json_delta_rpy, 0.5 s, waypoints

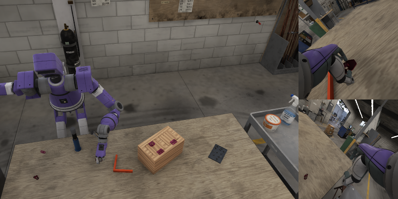R 491 -370 362, 31 15 -94, 85 40 34, 30, tips 16 16 107, 16 78 108, 6 43 75, -10 40 66. L 497 221 39, -1 -5 -100, -97 26 0, 22, tips 16 -21 107, 17 -71 108, 6 -45 64, -10 -42 58. Base. Camera 1480 288 1386, -74 20 -64, 24 97 3

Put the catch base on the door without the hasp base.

{"right": {"thumb": {"thumb_x": 0.0, "thumb_y": -0.1, "thumb_z": 0.0}, "index": {"index_x": -0.1, "index_y": -0.1, "index_z": -0.1}, "middle": {"middle_x": 0.2, "middle_y": 0.0, "middle_z": 0.4}, "ring": {"ring_x": 0.0, "ring_y": -0.4, "ring_z": -0.4}}, "left": {"position": {"x": -5.6, "y": 48.1, "z": 77.3}, "rotation": {"roll": 0.2, "pitch": 0.1, "yaw": 20.3}, "grip": 0.07, "thumb": {"thumb_x": -0.2, "thumb_y": -2.9, "thumb_z": -1.2}, "index": {"index_x": 0.6, "index_y": 4.6, "index_z": -1.4}, "middle": {"middle_x": 0.0, "middle_y": 0.0, "middle_z": -0.1}, "ring": {"ring_x": 0.0, "ring_y": 0.5, "ring_z": 0.3}}, "base": {"forward": 0.0, "left": -0.1, "turn_left": 0.0}}
